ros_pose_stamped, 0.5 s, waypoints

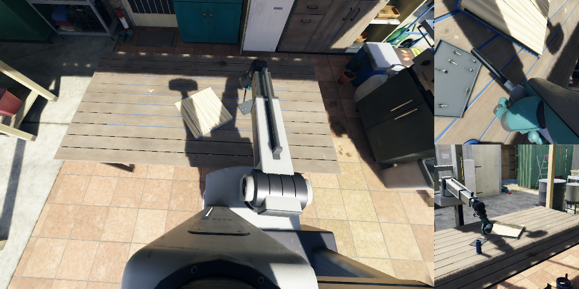R 753 -30 99, 35 -49 -79, 15 87 -47, 0, tips 36 63 103, 19 31 73, 5 29 74, -9 25 70, -20 28 71. Base. Camera 10 173 884, 36 1 -93, 3 -100 0
pose: {position: {x: 0.7531, y: -0.0299, z: 0.0993}, orientation: {x: 0.029, y: 0.947, z: -0.255, w: 0.195}}
gripper: {position: 0.0000}
thumb: {thumb_x: 0.0357, thumb_y: 0.0632, thumb_z: 0.1026}
index: {index_x: 0.0188, index_y: 0.0315, index_z: 0.0732}
middle: {middle_x: 0.0052, middle_y: 0.0291, middle_z: 0.0739}
ring: {ring_x: -0.0085, ring_y: 0.0253, ring_z: 0.0704}
little: {little_x: -0.0199, little_y: 0.0277, little_z: 0.0708}
base: {forward: 0.0000, left: 0.0000, turn_left: 0.000}

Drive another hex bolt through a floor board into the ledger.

pose: {position: {x: 0.7639, y: -0.0250, z: 0.0929}, orientation: {x: -0.087, y: 0.895, z: -0.391, w: 0.194}}
thumb: {thumb_x: 0.0342, thumb_y: 0.0656, thumb_z: 0.1013}
index: {index_x: 0.0190, index_y: 0.0303, index_z: 0.0675}
middle: {middle_x: 0.0052, middle_y: 0.0291, middle_z: 0.0738}
ring: {ring_x: -0.0091, ring_y: 0.0283, ring_z: 0.0548}
little: {little_x: -0.0178, little_y: 0.0271, little_z: 0.0458}
base: {forward: 0.0001, left: 0.0001, turn_left: 0.000}
